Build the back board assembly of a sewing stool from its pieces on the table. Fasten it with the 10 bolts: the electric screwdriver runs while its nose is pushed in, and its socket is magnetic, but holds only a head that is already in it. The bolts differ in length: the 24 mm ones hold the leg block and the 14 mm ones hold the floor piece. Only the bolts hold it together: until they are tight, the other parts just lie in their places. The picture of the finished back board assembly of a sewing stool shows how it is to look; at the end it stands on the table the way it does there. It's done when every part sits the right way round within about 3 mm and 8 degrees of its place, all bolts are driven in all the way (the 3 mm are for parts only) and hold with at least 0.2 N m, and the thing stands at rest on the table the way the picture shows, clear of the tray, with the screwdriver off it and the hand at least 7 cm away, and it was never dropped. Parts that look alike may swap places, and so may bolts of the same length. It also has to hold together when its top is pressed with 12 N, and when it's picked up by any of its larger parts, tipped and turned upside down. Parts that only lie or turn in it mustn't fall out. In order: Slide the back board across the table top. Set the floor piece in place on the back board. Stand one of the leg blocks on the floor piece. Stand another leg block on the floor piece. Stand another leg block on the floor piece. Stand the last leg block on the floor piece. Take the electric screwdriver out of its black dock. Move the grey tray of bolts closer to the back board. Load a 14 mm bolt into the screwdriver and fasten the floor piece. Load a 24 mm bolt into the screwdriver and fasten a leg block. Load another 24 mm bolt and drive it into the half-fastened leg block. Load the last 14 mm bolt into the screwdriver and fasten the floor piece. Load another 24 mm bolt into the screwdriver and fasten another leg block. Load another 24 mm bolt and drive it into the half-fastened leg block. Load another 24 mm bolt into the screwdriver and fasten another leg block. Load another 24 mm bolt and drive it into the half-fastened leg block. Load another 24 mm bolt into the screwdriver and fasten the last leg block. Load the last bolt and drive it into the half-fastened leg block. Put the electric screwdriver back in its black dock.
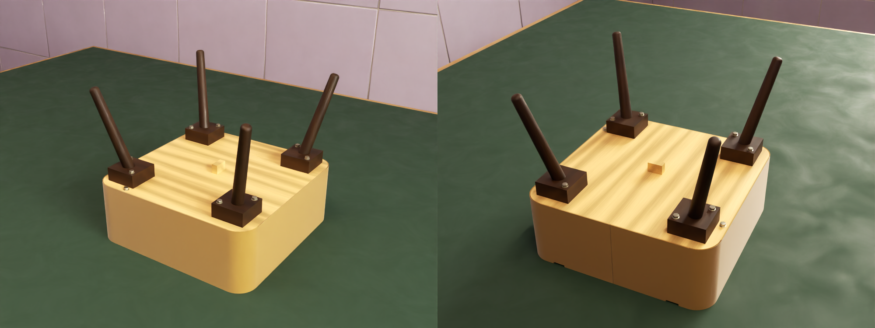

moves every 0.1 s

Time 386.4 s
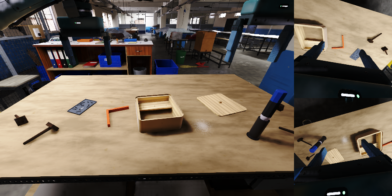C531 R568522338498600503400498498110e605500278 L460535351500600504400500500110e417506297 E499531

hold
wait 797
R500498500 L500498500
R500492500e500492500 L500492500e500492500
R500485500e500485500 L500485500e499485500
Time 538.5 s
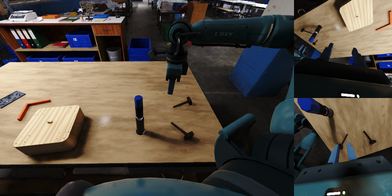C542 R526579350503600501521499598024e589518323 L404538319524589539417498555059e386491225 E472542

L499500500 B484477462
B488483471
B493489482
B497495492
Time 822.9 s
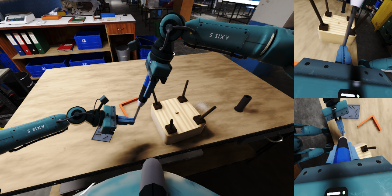C543 R500574336471595495487502599032e583525306 L491610340587546520521501402001e381571273 E502543

L501495501
hold
L501495500501500499500
hold
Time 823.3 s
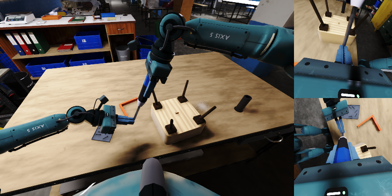C543 R500573336470595495486501599032e583525306 L491610340587546519521501402002e381571273 E502543

L502496500
hold
L502499501
L500502500
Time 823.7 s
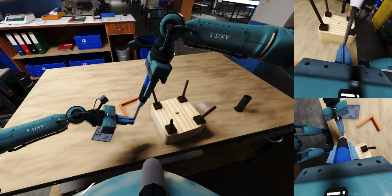C543 R500573336470595495486501599032e583525306 L491610340587546519521502402002e381571273 E502543

L500502500
hold
hold
hold
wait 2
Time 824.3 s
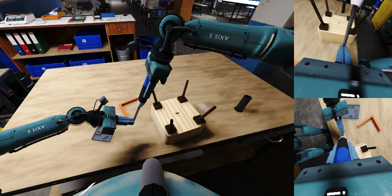C543 R500574336471595495487501599032e583525306 L491611340587546520521502402001e381572272 E502543

hold
hold
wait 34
L501499500500500499507
hold
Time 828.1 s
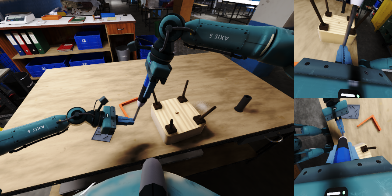C543 R500574336471595495487501599032e583525306 L491611340587545520521502402004e381572272 E502543

hold
hold
hold
L500500500
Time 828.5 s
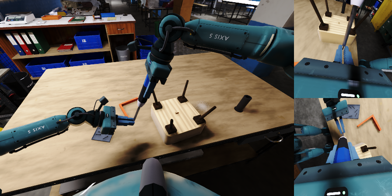C543 R500574336471595495487501599032e583525306 L491611340587545520521502402007e381572272 E502543

L499500499
L495500498501500500500
R500499501 L490499498501501501500
R503499506500501497500 L485502498504503505500
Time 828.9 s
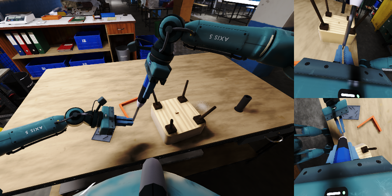C543 R500574336469595494486501599032e583526306 L489611339587545520521503402007e380572271 E502543

R506498513501501494500 L482505499509506509500
R510496523503500492500 L482509501514510514500
R516495533503500489500 L482513503518514519500
R519495539503500486500 L483515504520518522500
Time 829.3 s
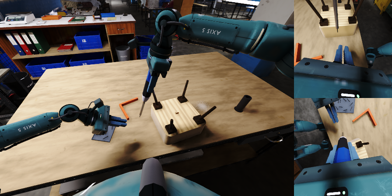C543 R505573346482598497487501599032e577523307 L482614339579558518504525403007e378568271 E502543

R519497541504500485500 L482516504520520523500
R515502535504500488500 L482515505519522522500
R511508525503500491500 L482515505518523522500
R506513514 L483515505517524522500
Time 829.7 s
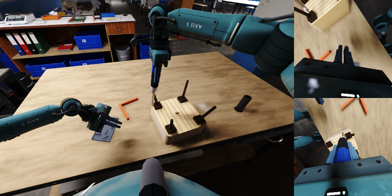C543 R512574361501600501487499599032e566522309 L476622339561578515462546420007e379566275 E502543

R503514506501500498500 L483515504515526521500
R501511502 L482514504512527521500e508494515
R500507500 L481514504511528521500
L482513505509530520500
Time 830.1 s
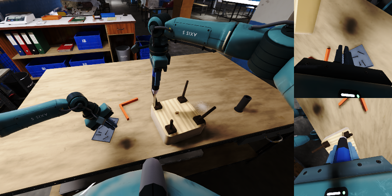C543 R512580362502600502487498599032e565524310 L469631337540591512421540454007e383564281 E502543

L482513505507530519500
L481512505505530519500
L481512504503531519500
L484511504501529517500
